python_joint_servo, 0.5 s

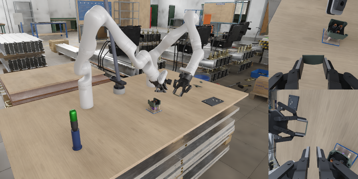R joints -5 40 -39 106 -35 27 19, 463 38 174, 0 68 -73, 22 -71 -67, 15. L joints -27 43 -35 109 -28 37 104, 485 160 121, 1 -63 -77, -99 -13 10, 43. Camera 1218 -855 645, -71 59 -38, 64 77 1
right.servo_j([-0.079, 0.693, -0.679, 1.842, -0.611, 0.476, 0.328])
right.gripper.move(0.015)
left.servo_j([-0.472, 0.745, -0.613, 1.905, -0.491, 0.641, 1.807])
left.gripper.move(0.043)

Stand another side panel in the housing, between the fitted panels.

right.servo_j([0.147, 0.735, -0.544, 1.727, -0.658, 0.459, 0.050])
left.servo_j([-0.632, 0.846, -0.760, 1.931, -0.503, 0.641, 2.048])
left.gripper.move(0.034)
